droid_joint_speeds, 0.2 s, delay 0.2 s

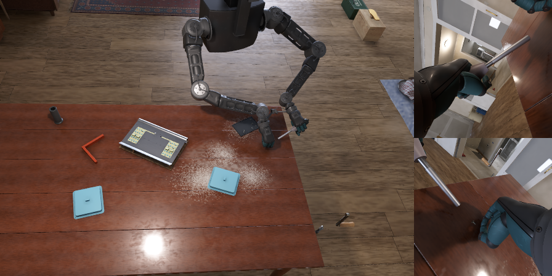R joints 53 13 -77 76 21 -66 66, 598 21 3, 0 1 -100, 100 6 0, 0, tips 17 40 106, 20 51 107, 7 44 66, -10 41 59. L joints 58 48 -97 100 -22 -63 80, 618 240 47, 57 38 -73, -82 29 -49, 0, tips 36 -63 103, 20 -35 70, 5 -33 70, -9 -31 65. Torso joints 402. Base. Camera 1385 -774 1419, -53 28 -80, 36 93 8

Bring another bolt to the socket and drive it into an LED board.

[-0.03, -0.06, -0.02, -0.09, -0.04, 0.05, 0.01, 1.00, 0.000, 0.000, 0.000, 0.000, 0.000, 0.000, 0.000, 0.000, 0.000, 0.000, 0.000, 0.000, -0.04, -0.10, 0.01, -0.05, -0.02, -0.06, 0.00, 1.00, 0.000, 0.000, 0.000, 0.000, 0.000, 0.000, 0.000, 0.000, 0.000, 0.000, 0.000, 0.000, 0.000, 0.000, 0.000, 0.00]
